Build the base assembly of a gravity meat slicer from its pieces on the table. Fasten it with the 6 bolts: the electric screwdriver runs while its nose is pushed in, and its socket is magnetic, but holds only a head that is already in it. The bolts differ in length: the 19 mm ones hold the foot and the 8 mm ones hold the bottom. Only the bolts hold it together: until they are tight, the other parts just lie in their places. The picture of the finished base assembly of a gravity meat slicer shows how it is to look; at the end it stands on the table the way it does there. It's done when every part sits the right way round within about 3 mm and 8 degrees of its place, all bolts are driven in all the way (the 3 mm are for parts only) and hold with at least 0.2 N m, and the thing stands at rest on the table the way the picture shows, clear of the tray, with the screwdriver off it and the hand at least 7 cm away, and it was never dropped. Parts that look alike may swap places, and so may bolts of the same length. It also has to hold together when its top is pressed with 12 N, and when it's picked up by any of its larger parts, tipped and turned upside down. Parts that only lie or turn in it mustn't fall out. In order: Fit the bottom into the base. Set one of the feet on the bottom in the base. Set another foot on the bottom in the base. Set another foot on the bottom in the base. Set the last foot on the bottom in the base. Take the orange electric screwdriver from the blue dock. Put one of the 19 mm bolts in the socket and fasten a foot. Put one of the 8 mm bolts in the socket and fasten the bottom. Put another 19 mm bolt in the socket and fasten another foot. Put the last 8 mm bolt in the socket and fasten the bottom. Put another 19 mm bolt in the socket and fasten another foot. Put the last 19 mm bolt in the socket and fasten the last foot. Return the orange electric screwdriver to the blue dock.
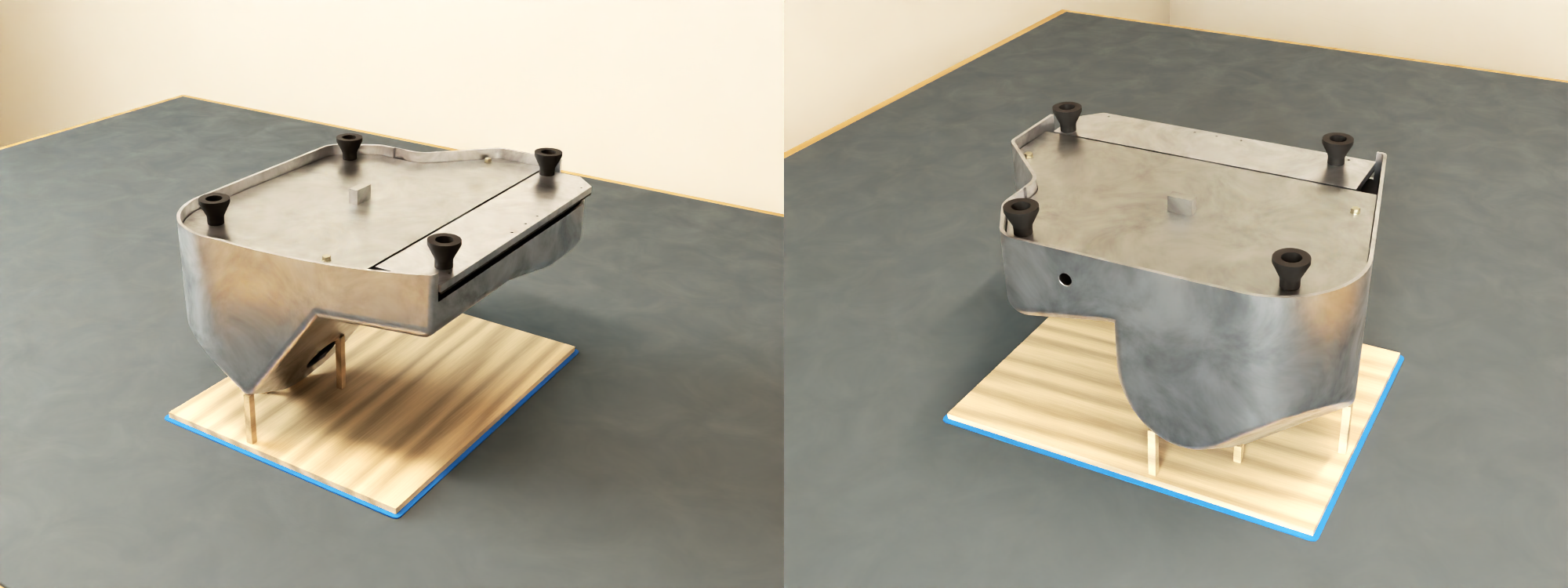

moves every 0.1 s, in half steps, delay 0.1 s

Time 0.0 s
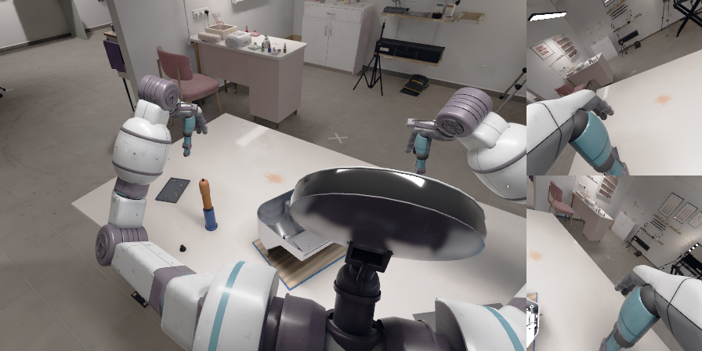C539 R615637430500600500522499597119t521487652i530630654m506630655e690649356 L444644474500600500478500402119t521513652i530370654m506370654e401677388

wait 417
R500494500 L500494500
R500484500e502478494 L500484500e496482496
R500476498e503466490 L500476498e493470490
R500468496e503458488 L500466496e493462490
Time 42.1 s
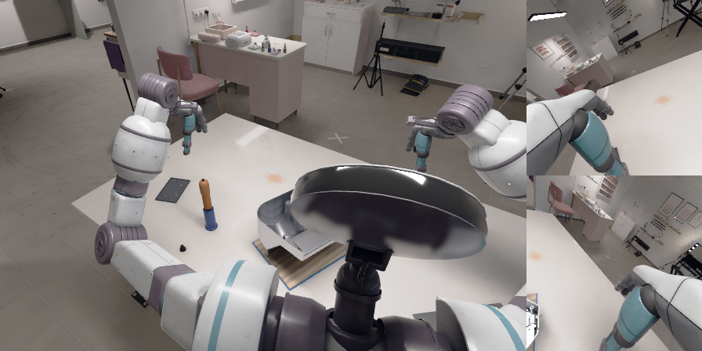C539 R615636430500600500522500597119t521487652i530630654m506630655e690647355 L444643474500600500478500402119t521513652i530370654m506370654e401675388

R500462498e501456490 L500462498e496458492
R500452500e501448490 L500454502e498450492
R500448500502500500500e501440488 L500448502e498444492
R500442500e501436488 L500442500502500500500e498440492
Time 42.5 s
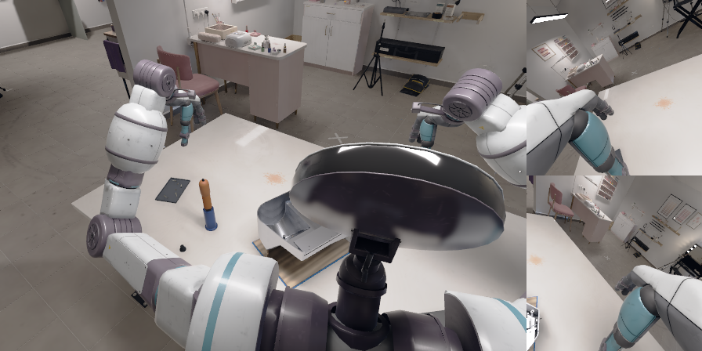C539 R615626429501600501522499597119t521487652i530630654m506630655e690637353 L444632474500600500478500402119t521513652i530370654m506370654e400666386

R500434498e499430488 L500434498e500434492
R500428498e497424488 L498428498e502428492
R500426500e497420486 L500426500e503424490
R500424500e497418484 L500424500e507420488
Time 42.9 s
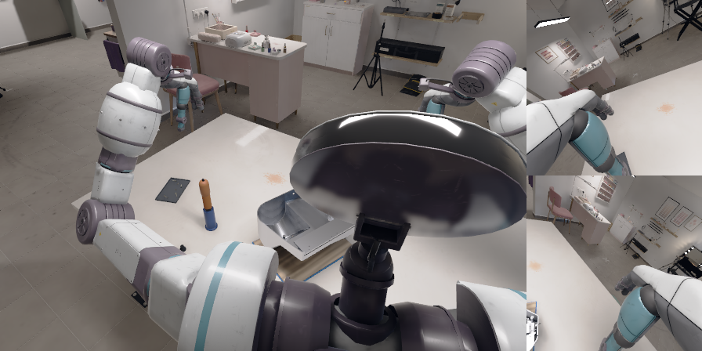C539 R615611429501600501523499597119t521487652i530630654m506630655e690621351 L443618474500600501478501402119t521513652i530370654m506370654e399651386

R500420500e495414482 L500420500e509416483
R500418498e495412478 L500418498e511414479
R500418498502500500500e494412474 L498418498502500498500e514412473
R500420498e492412470 L500420498e518412469
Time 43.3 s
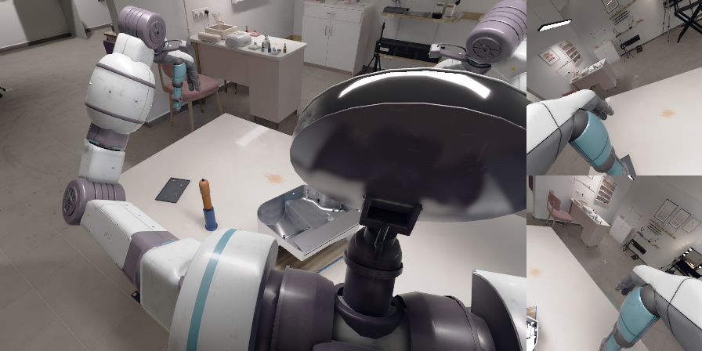C539 R615594429501600501523499597119t521487652i530630654m506630655e690602349 L444600473500600501478501402119t521513652i530370654m506370654e398634386

R500422498e490412469 L500422498e522412465
R500428498502500500500e488416465 L500428498502500500500e528416460
R500434498e484424463 L500434498e531420456
R500442500e482432461 L500442498e537426452
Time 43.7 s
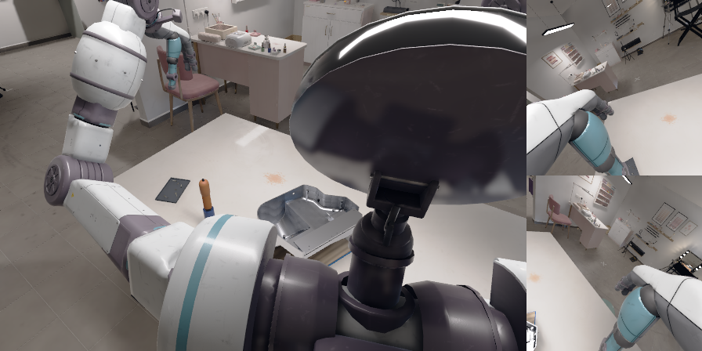C539 R615577429501600502522498597119t521487652i530630654m506630655e690583344 L443584473500600501478501402119t521513652i530370654m506370654e396616385

R500450500e477440459 L500450500e543434449
R500460500e473452458 L500462502e547444449
R500470502e469464460 L500472502e553452449
R500482504498500500500e466476462 L500484504500500500500e555462451
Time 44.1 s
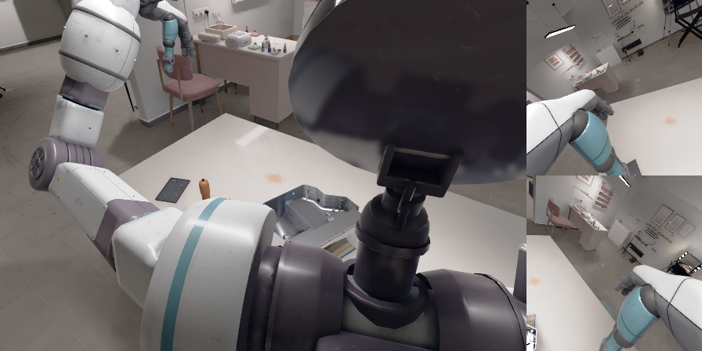C539 R615567428501600502522497597119t521487652i530630654m506630655e690568339 L443574473500600501478502402119t521513652i530370654m506370654e395603382

R500494506e466490466 L500494504498500500500e555472454
R500504506498500500500e466504470 L500504504e554482459
R502510506e468512474 L502510504498500500500e550490463
R500508504498500500500e470512476 Le542490467
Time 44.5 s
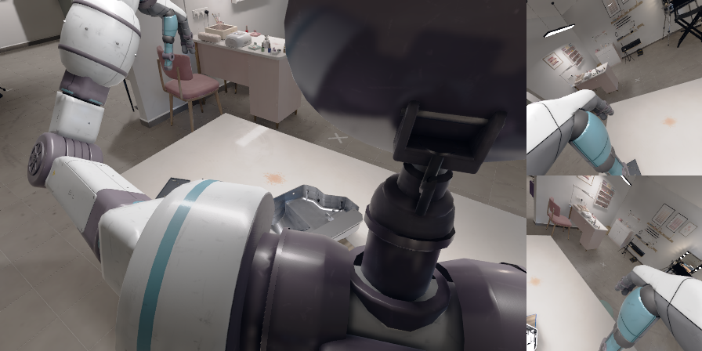C539 R615566429501600501522499598119t521487652i530630654m506630655e689563337 L443573474501600500478500402119t521513652i530370654m506370654e398599380

Re473508480 Le534490472
Re479506483 L500500500e525490478
hold
hold
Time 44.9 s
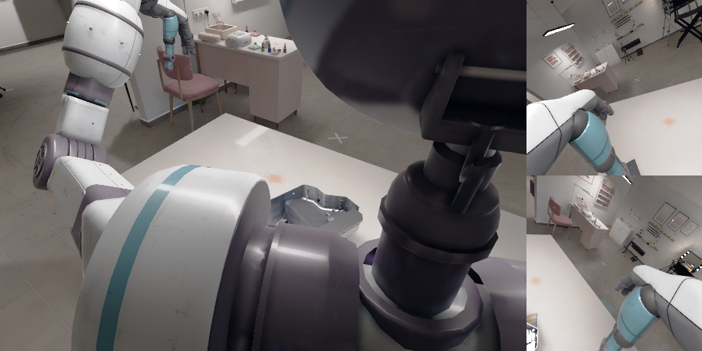C539 R615566430501600500522499598119t521487652i530630654m506630655e686564335 L444573474501600500478500402119t521513652i530370654m506370654e402598377

hold
hold
hold
hold
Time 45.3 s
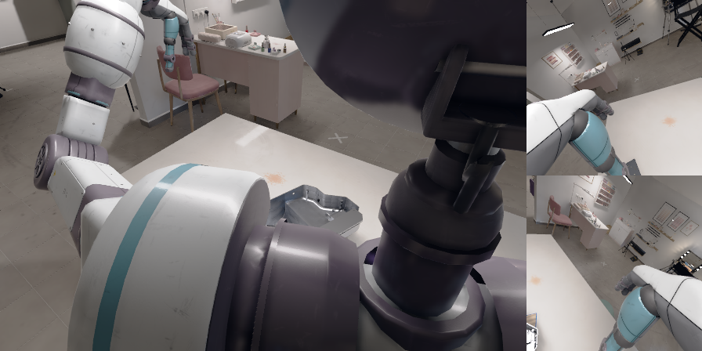C539 R615567430501600500522500598119t521487652i530630654m506630655e685564334 L444574475500600500478500402119t521514652i530370654m506370654e403598376

B499502499
R500494498 B499504498
B499507497
B499510496
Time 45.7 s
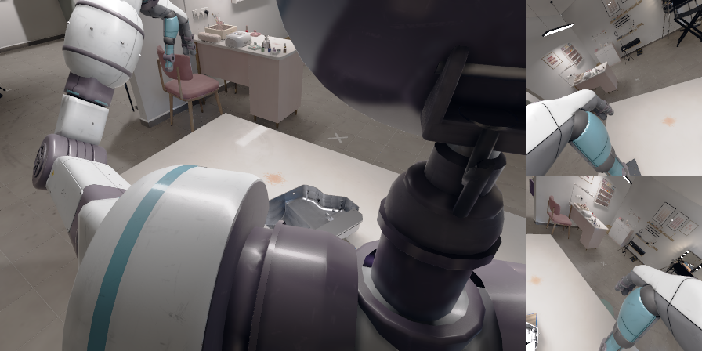C539 R615567429501600500522500597119t521487652i530630654m506630655e685564334 L444573474500600500478500403119t521514652i530370654m506370654e402598377

B498513494
B498515493
B497518492
B497520491
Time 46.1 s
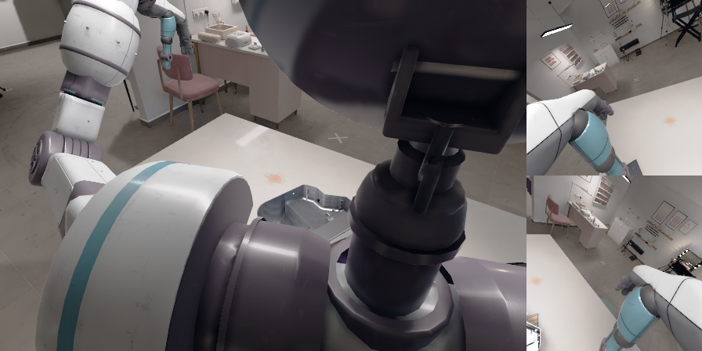C539 R612567429501600500524500597119t521487652i530630654m506630655e680564332 L441573477500600500476500403119t521514652i530370654m506370654e399598379

B497522489
B496525488
B496527487
B496529487
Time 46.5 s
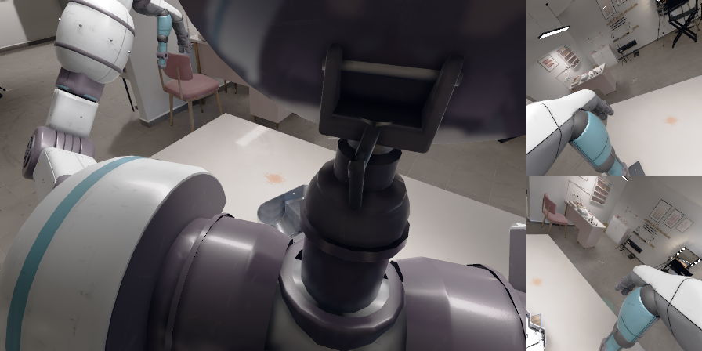C539 R607567427501600500527500596119t521487652i530630654m506630655e672564328 L438573480500600500473500404119t521514652i530370654m506370654e392598384

B496531486
B495533485
B495534484
B495536484
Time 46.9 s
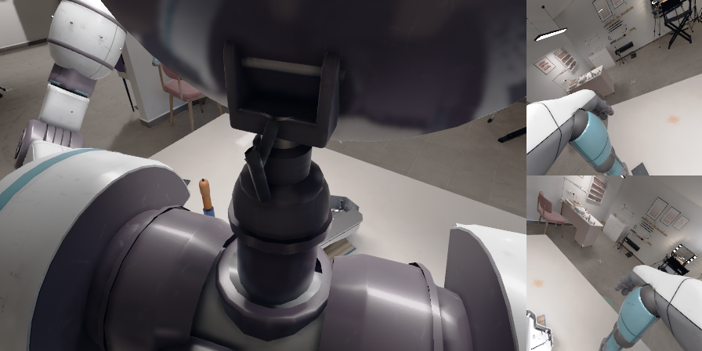C539 R599567424501600500532500595119t521487652i530630654m506630655e661564323 L433573485500600500468500405119t521514652i530370654m506370654e383598391

B495537483
B494538482
B494539482
B494539482
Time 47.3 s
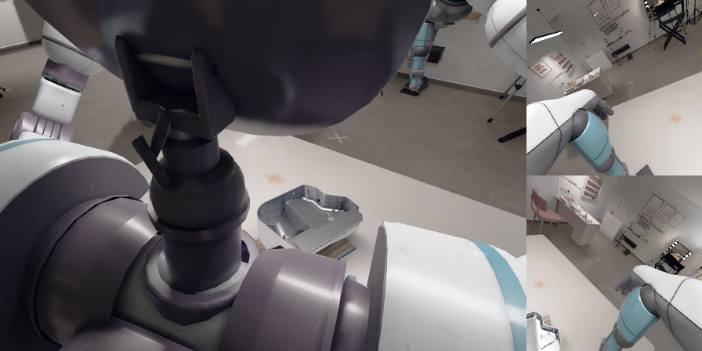C539 R590567422501600500536500593119t521487652i530630654m506630655e647564318 L428573492500600500464500407119t521514652i530370654m506370654e374598400

B495540482
B495540482
B494540481
B494540481
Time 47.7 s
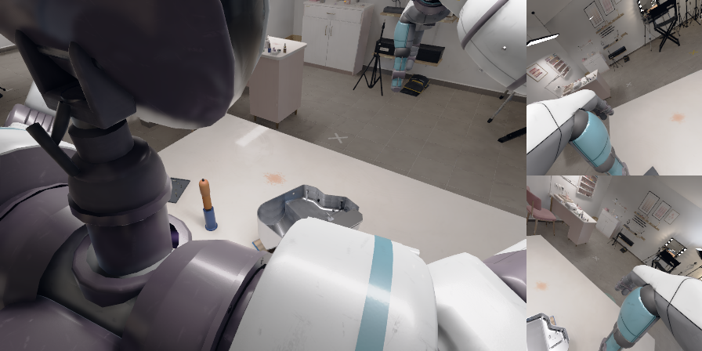C539 R581567420501600500542500591119t521487652i530630654m506630655e632564313 L422573499500600500459500409119t521514652i530370654m506370654e363598410

B494540482
B495539482
B495539482
B495538483
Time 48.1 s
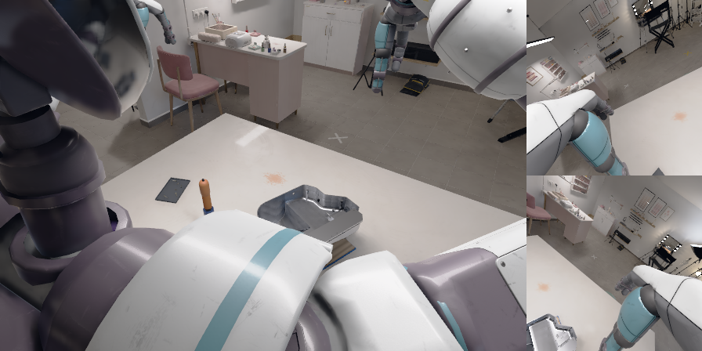C539 R571567419501600500547499589119t521487652i530630654m506630655e616564309 L417573506500600500453500411119t521514652i530370654m506370654e354598421

B495537483
B495535484
B495534484
B495532485
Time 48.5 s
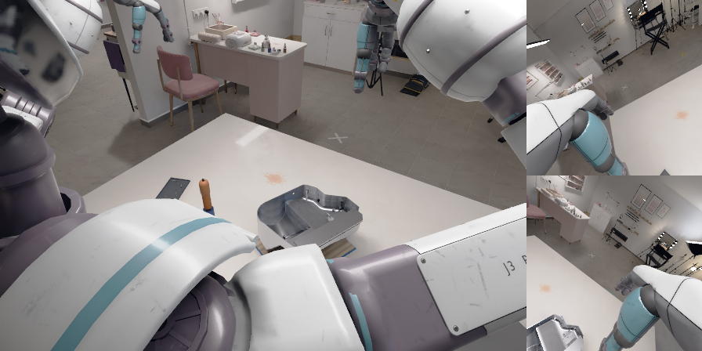C539 R563567419501600500551500586119t521487652i530630654m506630655e602564306 L413573514500600500449500414119t521514652i530370654m506370654e345598432

B495530486
B496528487
B496527488
B496524489
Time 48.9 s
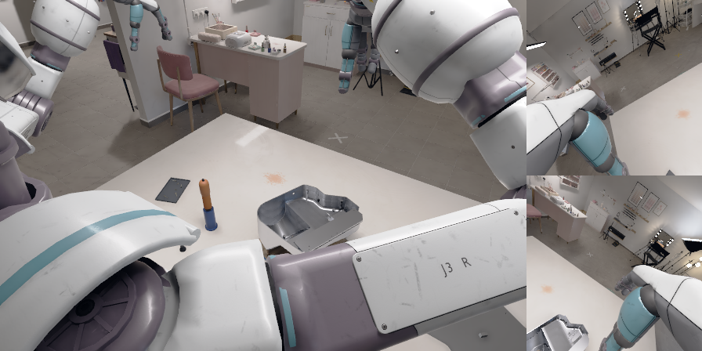C539 R555567418501600500554499584119t521487652i530630654m506630655e590564305 L410573519500600500446500416119t521514652i530370654m506370654e339598441

B497522490
B497520491
B497517492
B498514493
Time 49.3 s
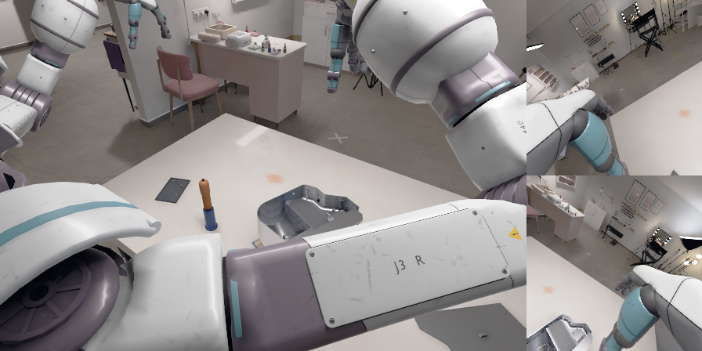C539 R550567418501600500557499582119t521487652i530630654m506630655e581564304 L408573524500600500443500418119t521514652i530370654m506370654e334598448

B499512495
B499509496
B499506497
hold
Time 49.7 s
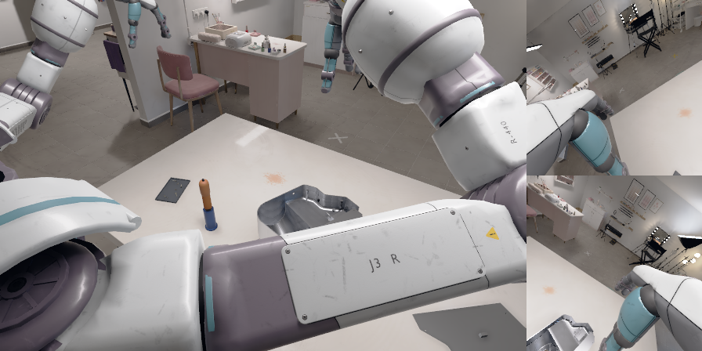C539 R548567419501600500558500581119t521487652i530630654m506630655e576564303 L407573526500600500442500419119t521514652i530370654m506370654e331598451

hold
hold
hold
hold
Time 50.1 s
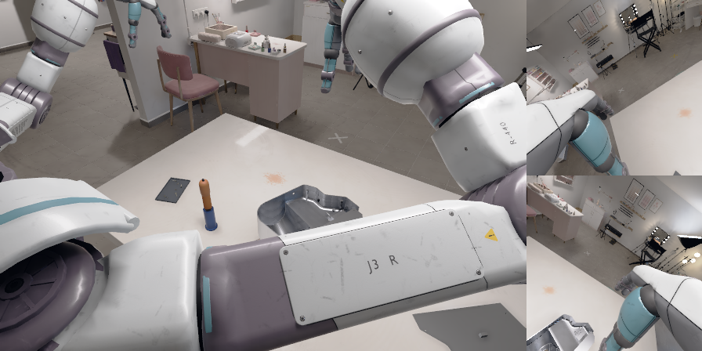C539 R548567418501600500558500581119t521487652i530630654m506630655e575564303 L407573526500600500442500419119t521514652i530370654m506370654e331598452

hold
hold
hold
hold
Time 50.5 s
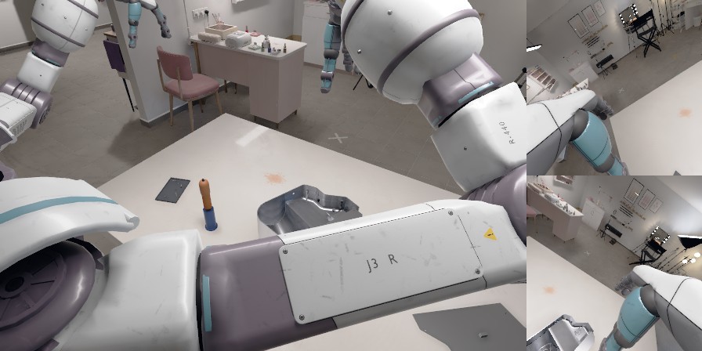C539 R548567418501600500558500581119t521487652i530630654m506630655e575564303 L407573526500600500442500419119t521514652i530370654m506370654e331598452

hold
hold
hold
hold
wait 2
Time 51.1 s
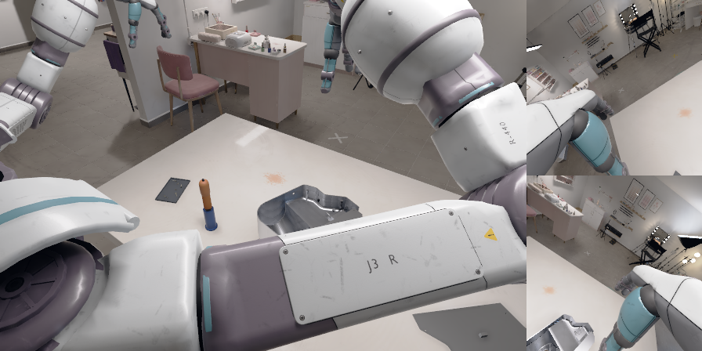C539 R548567418501600500558500581119t521487652i530630654m506630655e575564303 L407573526500600500442500419119t521514652i530370654m506370654e331598452

hold
R496502500500500502500
R492506502502498506500
R486510505502498508500
R482512507503496510500
R478514507503496514500
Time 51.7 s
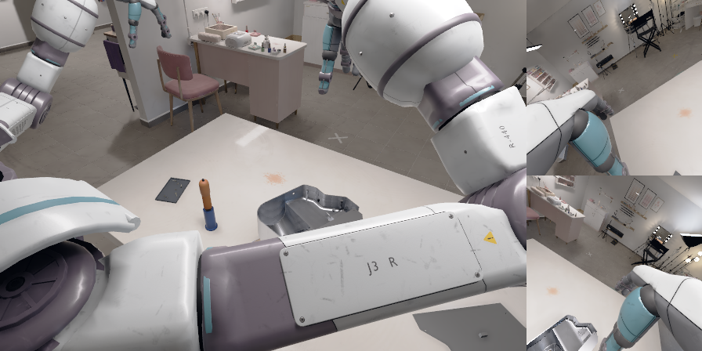C539 R546568419497600501558501582119t521487652i530630654m506630655e575565303 L407573526500600500442500419119t521514652i530370654m506370654e331598452

R474516508505496518500
R468516508505496522500
R464518506506494526500
R458516509508494528500
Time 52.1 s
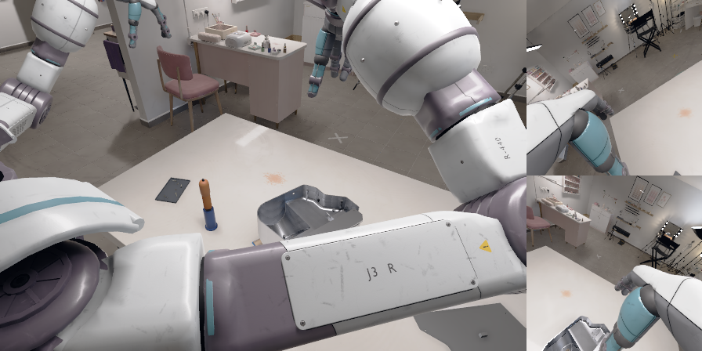C539 R540571421485599504554505584119t521487652i530630654m506630655e575569303 L407573526500600500442500419119t521514652i530370654m506370654e331598452

R454518509508496532500e501528490
R452514507508496534500
R450512503508496538500
R446508503509496542500
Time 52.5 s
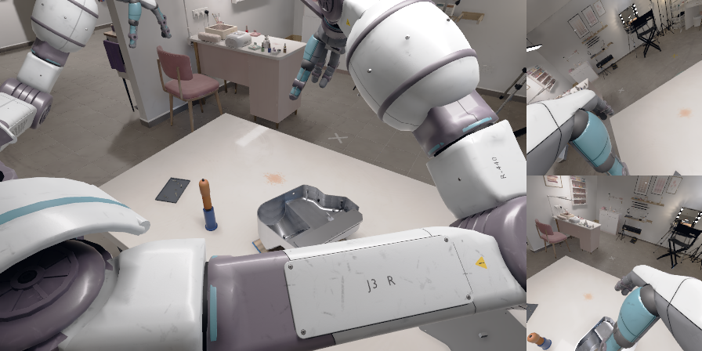C539 R529574423464593508549512586119t521487652i530630654m506630655e576576301 L407573526500600500442500419119t521514652i530370654m506370654e331598452

R446502501507498546500
R446496499507498550500e497542484
R446490497507498552500
R450484495505500556500
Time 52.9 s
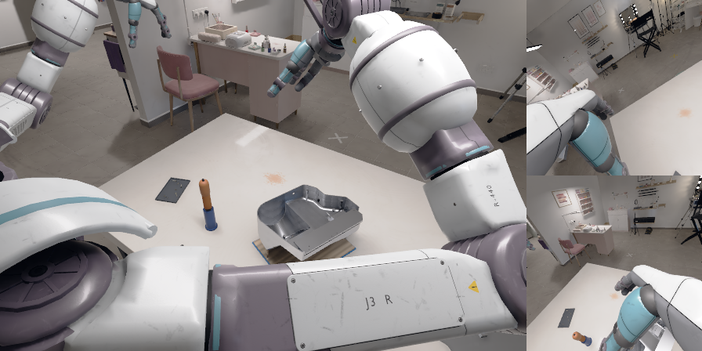C539 R516574423436576511542522588119t521487652i530630654m506630655e575585299 L407573526500600500442500419119t521514652i530370654m506370654e331598452

R455478493504502558500
R461470490504502562500e494548474
R469462490502504564500
R481458487500504566500
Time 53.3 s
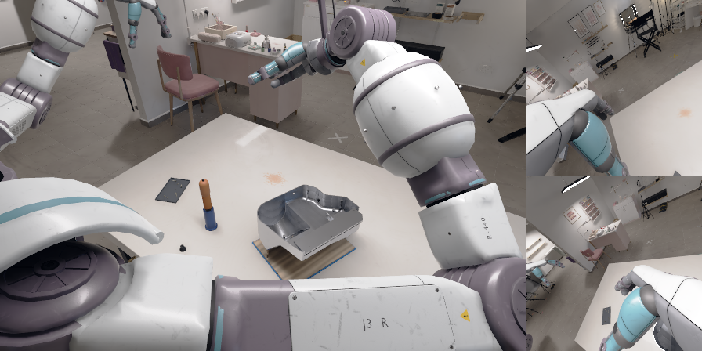C539 R504568422411543514530534589119t521486652i530630654m506630655e574595294 L407573526500600500442500419119t521514652i530370654m506370654e331598452

R493452486500506568500e488552469
R505452486498506570500
R519450485494506572500e486552465
R533452488493508575500
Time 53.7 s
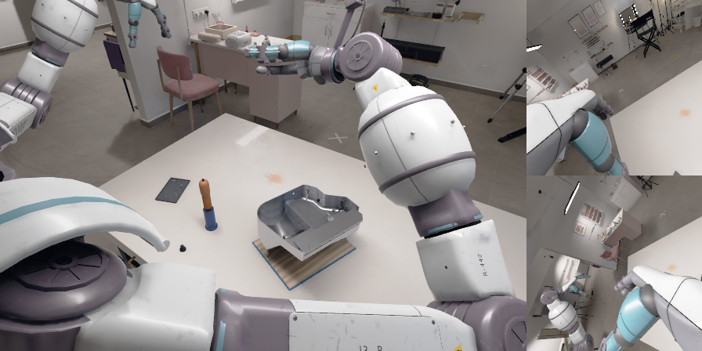C539 R502556419402496518514546588119t521486652i530630654m506630655e572605288 L407573526500600500442500419119t521514652i530370654m506370654e331598452

R547454487493510577500e484550461
R561460488491508579500
R573468489489508581500e479548459
R584478495485510585500
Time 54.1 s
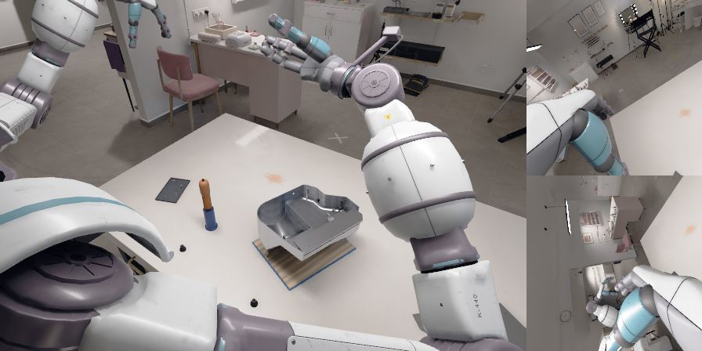C539 R512544417419447526492553584119t521486652i530630654m506630654e569616280 L407573526500600500442500419119t521514652i530370654m506370654e331598452

R594496500482512591500
R599518508480512595500
R601538514478512596500
R599560514478512596500
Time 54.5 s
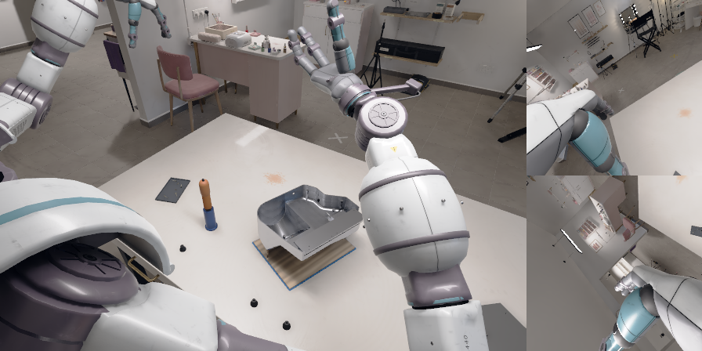C539 R533541417469414540464550579119t521486652i530630654m506630654e564625272 L407573526500600500442500419119t521514652i530370654m506370654e331598452

R595582510478512594500
R588602505476512594500
R582616497476514592500
R569634490475516590500
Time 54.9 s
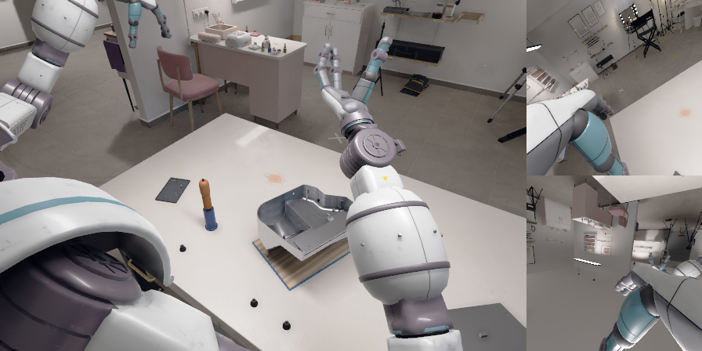C539 R554554420525419553444533576119t521486652i530630654m506630654e558633265 L407573526500600500442500419119t521514652i530370654m506370654e331598452

R557648484475516588500e468536470
R543656477473518586500
R528660468473518584500
R513662457473520582500
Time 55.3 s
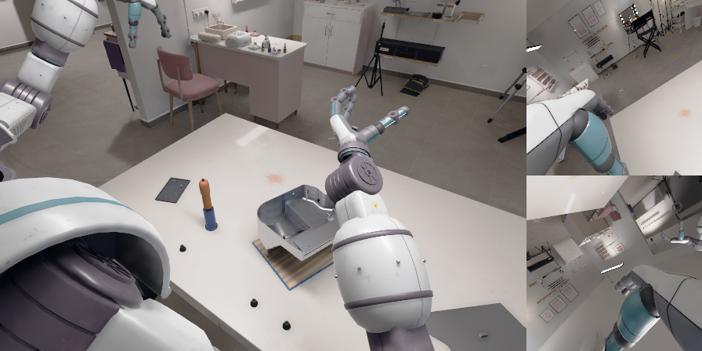C539 R572589417575470559440506580119t521486652i530630654m506630654e552640258 L407573526500600500442500419119t521514652i530370654m506370654e331598452

R499660450473522578500
R488652443473524574500
R482640439474526572500
R484622439476528572500e485510481
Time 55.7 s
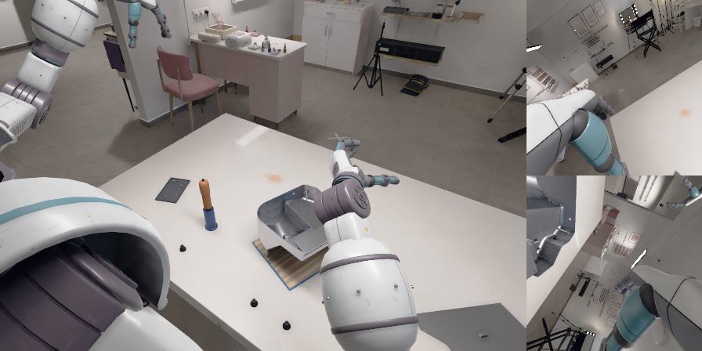C539 R573626406584527547454491588119t521486652i530630654m506630654e546645250 L407573526500600500442500419119t521514652i530370654m506370654e331598452

R494594442482532571500e495500488
R505564450488534567500e506492498
R512540461492534561500e510490505
R516522471493534555500e515488511
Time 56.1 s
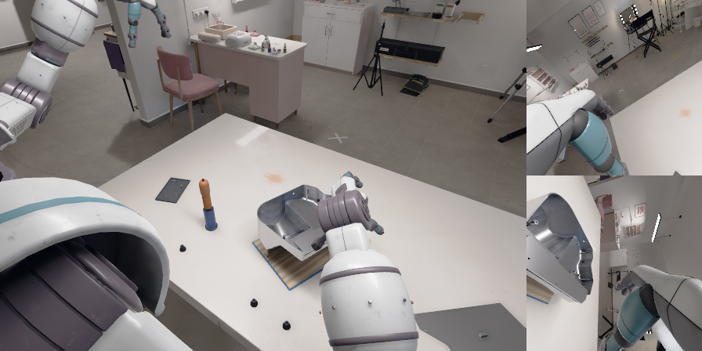C539 R571649392566571524481485597119t521486652i530630654m506630654e544646247 L407573526500600500442500419119t521514652i530370654m506370654e331598452

R516506475497532548500e515486511
R515504477497530542500e515488509
R511498481498528538500e515488509
R511492483498526534500e512486507
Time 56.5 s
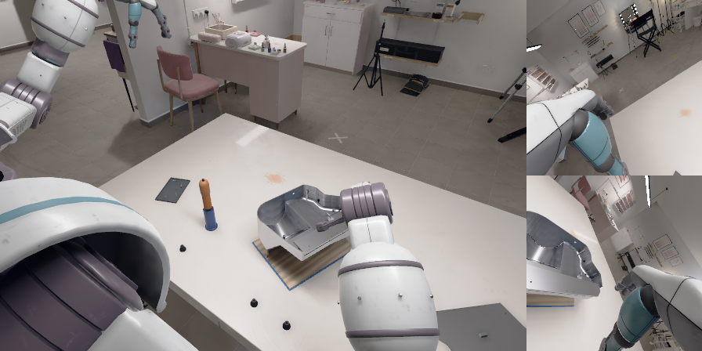C539 R573653386543590510507486599119t521486652i530630654m506630654e547643248 L407573526500600500442500419119t521514652i530370654m506370654e331598452

R509494483498524532500e510488505
R507492486498522528500
R503494486497518524500e508492503
R503490490499516520500
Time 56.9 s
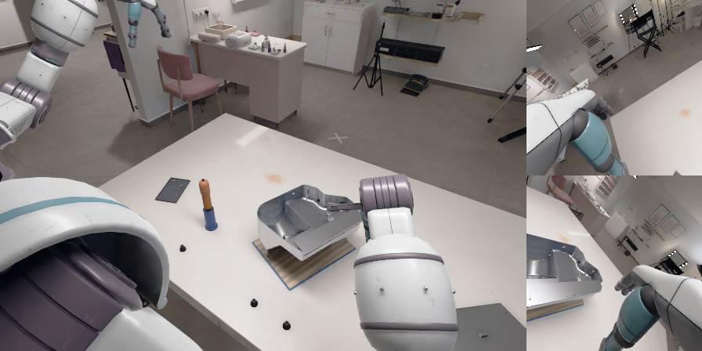C539 R574652382517599502530493595119t521486652i530630654m506630654e549641250 L407573526500600500442500419119t521514652i530370654m506370654e331598452

R503492492499514516500e508492502
R502496492499512514500
R502494494499508510500
R502494498500506506500
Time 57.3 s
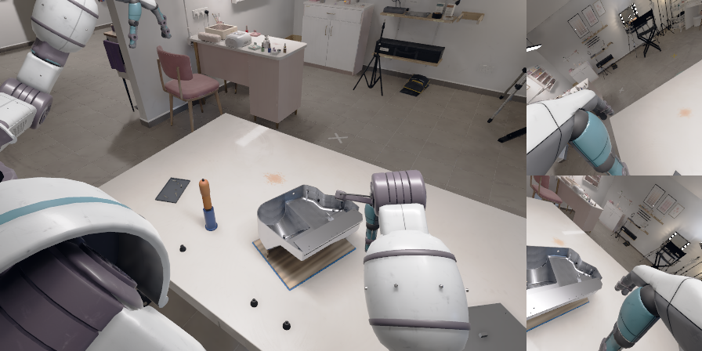C539 R574651380504600500541498591119t521486652i530630654m506630654e550640250 L407574526500600500442500419119t521514652i530370654m506370654e331598452

R500498498500502504500
hold
hold
hold
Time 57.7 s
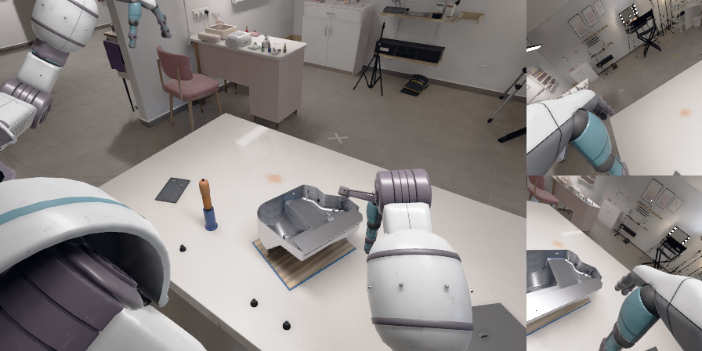C539 R574650379501600501543499590119t521486652i530630654m506630654e551640250 L407573526500600500442500419119t521514652i530370654m506370654e331598452

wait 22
Ri499500500m500490500
Ri496500500m500464492
Ri493500499m501437468
Ri493500499m502441448
Rm503464450
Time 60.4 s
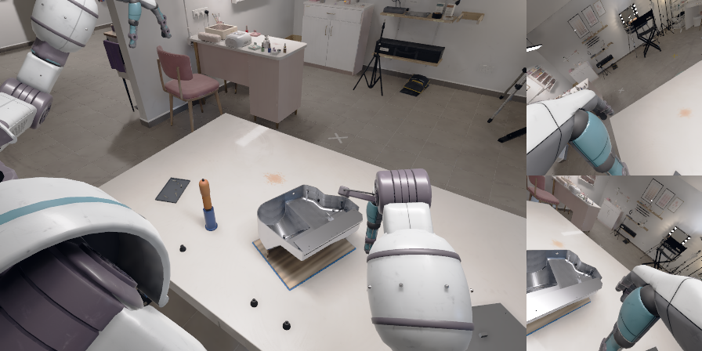C539 R574650379501600501543499590103t521486652i526629653m506590644e551640250 L407573526500600500442500419119t521514652i530370654m506370654e331598452

hold
hold
Rm500499496
hold
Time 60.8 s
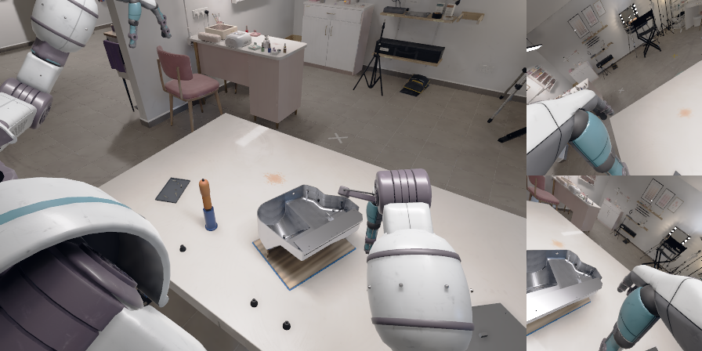C539 R574650379501600501543499590085t522486652i522629653m509555595e551640250 L407573526500600500442500419119t521514652i530370654m506370654e331598452

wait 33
R502500500t500501500i500493502
R504504498500504500500t500504501i500489502
R510506495500510500500t500507501i500487501
R516512495500516502500t500509501i500488500
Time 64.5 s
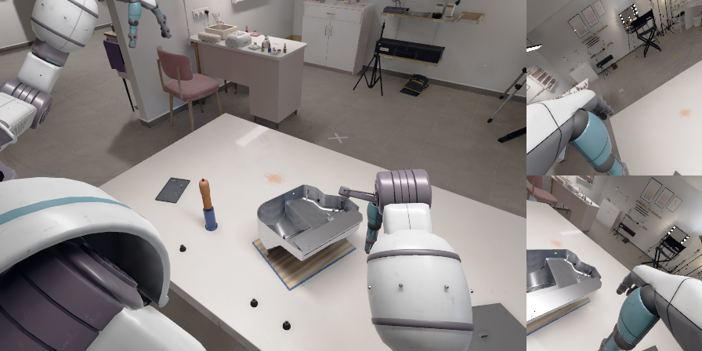C539 R574651379500600500545499589078t522489652i522620655m508554593e550640250 L407573526500600500442500419119t521514652i530370654m506370654e331598452

R524516493502522504500t500511501i500489500
R531524488502530504500t500511500i500490500
R539530484502538504500t500511500i500489494
R547534481504546504500t500511500i501490489
